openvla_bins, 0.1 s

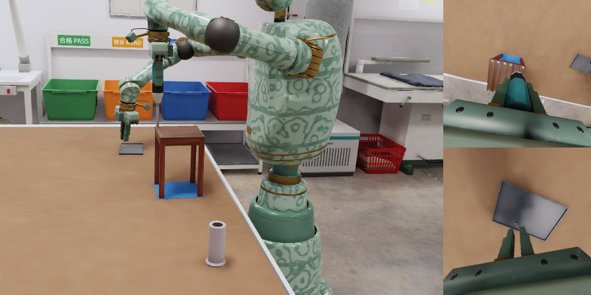R -398 -41 1971, -16 93 34, 66 35 -66, 12. L -199 -207 1496, -4 96 28, -23 -29 93, 34. Base. Camera 588, 5 -96 -28

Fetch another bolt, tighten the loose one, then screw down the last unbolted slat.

128 132 129 129 126 128 29 128 128 128 128 128 128 0 128 128 128
